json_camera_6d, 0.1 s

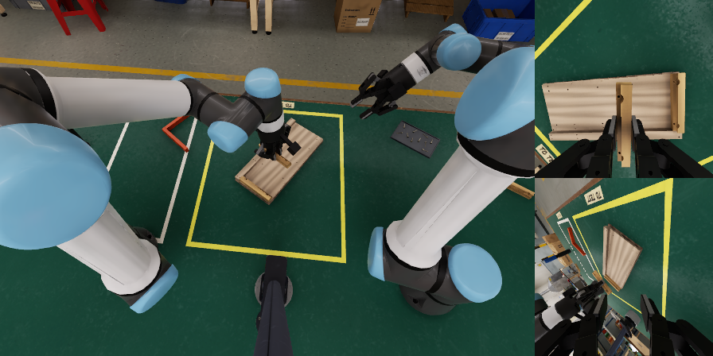R 287 -214 871, -72 52 45, 69 57 44, 46. L 24 -79 869, 12 45 88, -68 68 -26, 18. Camera 845, 0 -47 -88
{"right": {"position": [0.287, -0.214, 0.871], "rotation": [0.024, -0.635, 0.772, 0.693, 0.567, 0.445], "gripper": 0.046}, "left": {"position": [0.024, -0.079, 0.869], "rotation": [0.718, 0.573, -0.395, -0.685, 0.683, -0.255], "gripper": 0.018}}

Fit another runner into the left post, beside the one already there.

{"right": {"position": [0.339, -0.205, 0.876], "rotation": [0.148, -0.626, 0.766, 0.735, 0.588, 0.339], "gripper": 0.046}, "left": {"position": [0.018, -0.053, 0.888], "rotation": [0.769, 0.557, -0.312, -0.638, 0.691, -0.339], "gripper": 0.010}}
